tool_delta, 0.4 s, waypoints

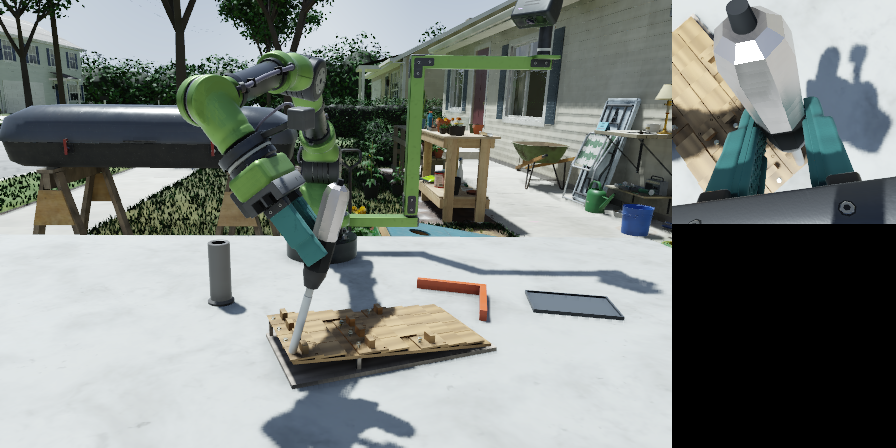R -22 174 586, 60 79 -13, -22 1 -98, 30. Camera 359, 0 24 97, 100 -1 0

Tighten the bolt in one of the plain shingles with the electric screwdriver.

R514501516499485500471
